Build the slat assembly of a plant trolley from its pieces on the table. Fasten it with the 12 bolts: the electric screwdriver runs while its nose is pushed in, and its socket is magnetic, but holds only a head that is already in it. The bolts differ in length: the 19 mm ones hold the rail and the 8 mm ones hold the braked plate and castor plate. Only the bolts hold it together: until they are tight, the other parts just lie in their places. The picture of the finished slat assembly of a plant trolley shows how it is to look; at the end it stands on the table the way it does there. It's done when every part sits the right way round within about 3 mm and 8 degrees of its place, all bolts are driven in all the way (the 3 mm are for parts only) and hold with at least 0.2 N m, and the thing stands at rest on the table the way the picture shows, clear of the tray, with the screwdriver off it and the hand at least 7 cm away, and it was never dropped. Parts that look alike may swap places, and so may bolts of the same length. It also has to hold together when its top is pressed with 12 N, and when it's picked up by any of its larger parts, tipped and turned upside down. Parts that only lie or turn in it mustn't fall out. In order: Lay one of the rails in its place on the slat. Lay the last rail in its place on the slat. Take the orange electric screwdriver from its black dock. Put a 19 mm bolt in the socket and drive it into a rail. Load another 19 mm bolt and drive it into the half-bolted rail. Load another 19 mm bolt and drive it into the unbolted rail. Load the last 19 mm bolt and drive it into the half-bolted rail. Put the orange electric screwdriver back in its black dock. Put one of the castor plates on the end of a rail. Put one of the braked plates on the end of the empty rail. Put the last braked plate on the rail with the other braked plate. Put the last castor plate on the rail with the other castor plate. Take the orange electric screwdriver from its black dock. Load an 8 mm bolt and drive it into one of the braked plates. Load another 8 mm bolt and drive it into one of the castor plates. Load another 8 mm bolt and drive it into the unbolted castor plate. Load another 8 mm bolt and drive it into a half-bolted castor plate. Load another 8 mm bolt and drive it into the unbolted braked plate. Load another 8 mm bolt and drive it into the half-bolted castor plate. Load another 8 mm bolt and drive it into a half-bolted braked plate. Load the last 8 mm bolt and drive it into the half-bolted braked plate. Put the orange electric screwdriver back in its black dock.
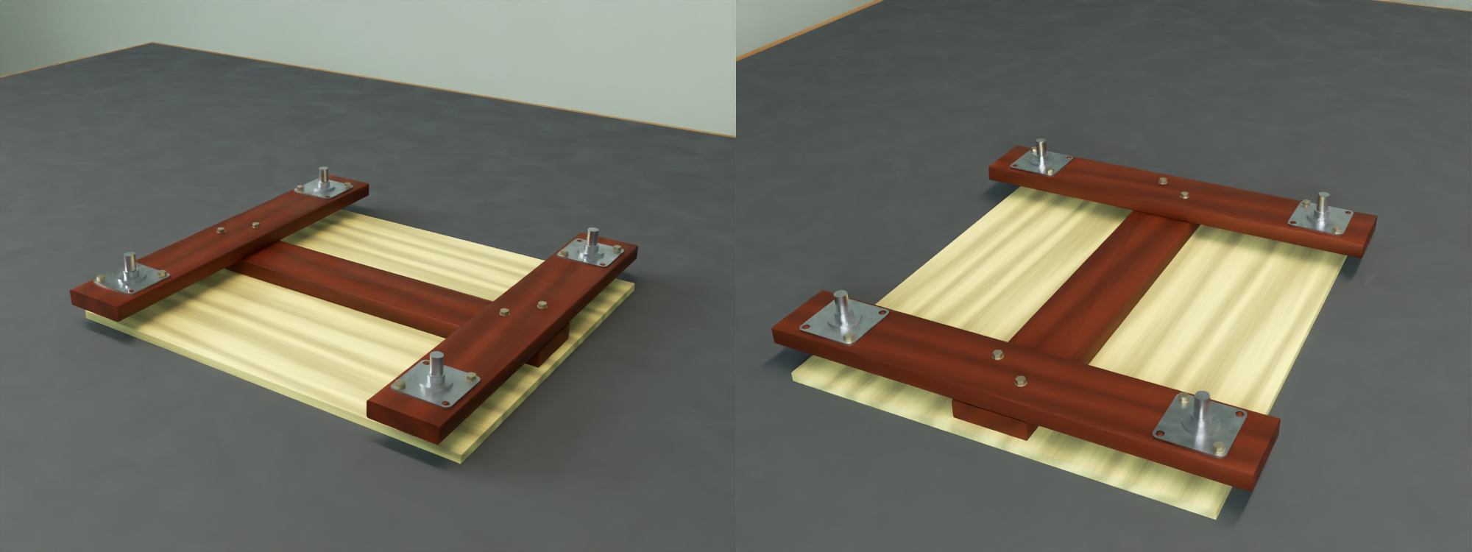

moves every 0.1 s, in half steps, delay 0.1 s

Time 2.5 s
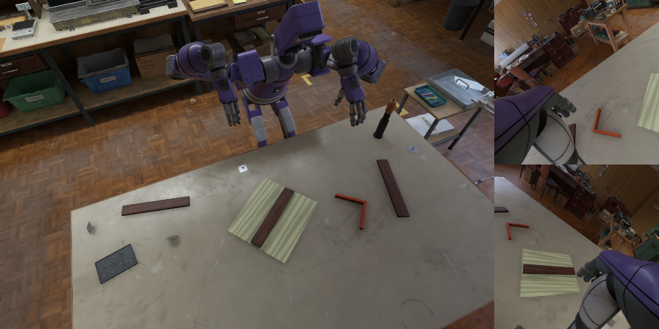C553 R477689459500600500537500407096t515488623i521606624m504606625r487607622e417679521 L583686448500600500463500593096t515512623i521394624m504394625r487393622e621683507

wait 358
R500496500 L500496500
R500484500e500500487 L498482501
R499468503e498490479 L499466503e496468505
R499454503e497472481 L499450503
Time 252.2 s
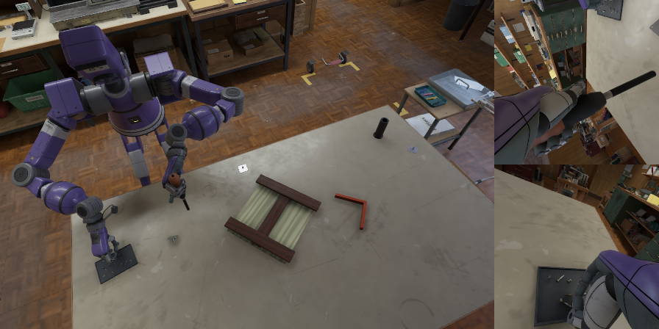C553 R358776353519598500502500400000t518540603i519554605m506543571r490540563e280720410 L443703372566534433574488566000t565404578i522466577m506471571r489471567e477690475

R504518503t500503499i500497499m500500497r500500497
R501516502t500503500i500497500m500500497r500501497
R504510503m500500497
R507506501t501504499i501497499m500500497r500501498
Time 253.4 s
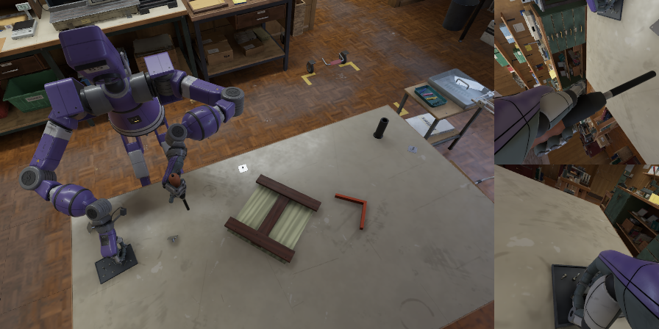C553 R364781354519598500502500400000t518541605i520552606m507545563r490543556e285723409 L443703372566534433574488566000t565404578i522466577m506471571r489471567e477691475

R504490500
R501484502i500496499
R498484501
R496484500t500504498
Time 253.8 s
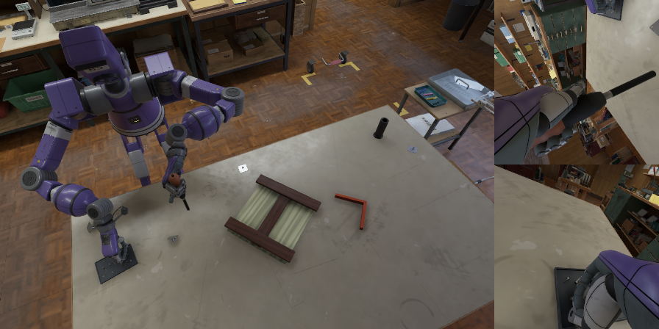C553 R365779354519598500502500400000t518541605i520552606m507545563r490543556e286723409 L443703372566534433574488566000t565404578i522466577m506471571r489471567e477691475

R487486500501502497500t500500499i500501500m500499503r500499503
R478484500t500494501i499506501m500499507r500497507
R469480501500500496500t500492501i499509501r500498506
R468478499500500496500i499507501m500500505r500499506
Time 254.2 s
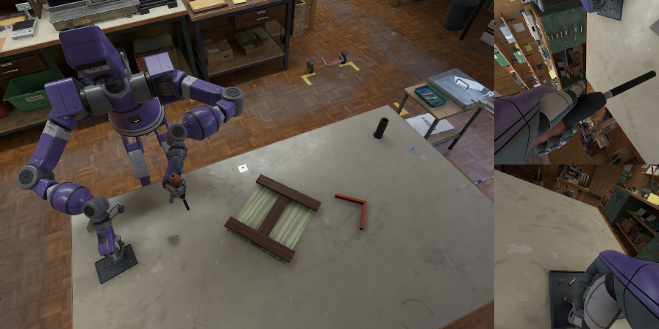C553 R363776354520598500501500400000t518541605i519553607m507544564r490542557e283721409 L443703372565534433574488566000t565404578i522466577m506471571r489471567e477691475

R475484500r500500505
R487490500501500497500m500500502
R496496500m500500502
Rm500500502
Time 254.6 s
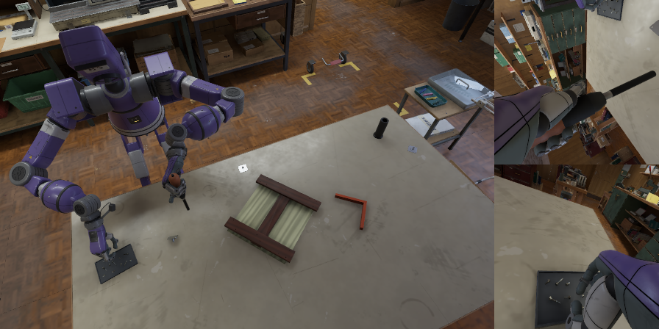C553 R357772354522597500501500400004t518533606i518561608m507544571r490540566e278718411 L443703372565534433574488566000t565404578i522466577m506471570r489471567e477691475

Rm500500502
Rm500500502
R498500501
hold
hold
R500500500
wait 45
Ri500499500
R504504500500498500500
R513512500t500501500
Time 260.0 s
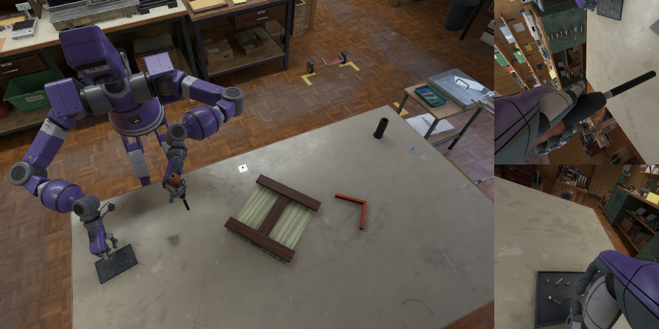C553 R357772354523597500501500400004t518533606i518561608m507544574r490540566e277718411 L443703372566534433574488566000t565404578i522466577m506471570r489471567e477691475

R522520500501498502500i500498499
R531524499501496502500t500504498i500496498m500500498r500500498
R529524499t500506497i501494497m500500497r500500497e525510491
R522520500498498501500t501506498m500500497r500500497
